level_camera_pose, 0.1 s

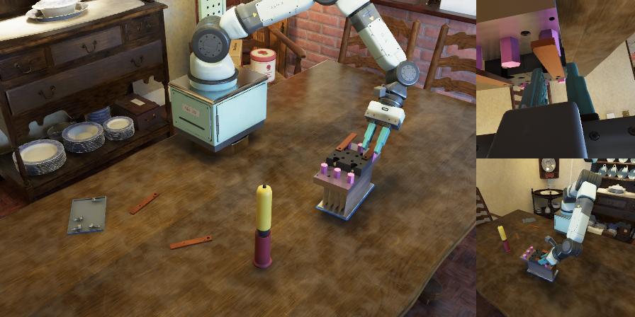R 368 707 1129, -41 71 -58, 82 1 -58, 25. Camera 877, 0 55 84, 100 0 0
R592677532459571442582501442025

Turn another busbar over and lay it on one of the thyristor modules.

R592675532459571442582501442030
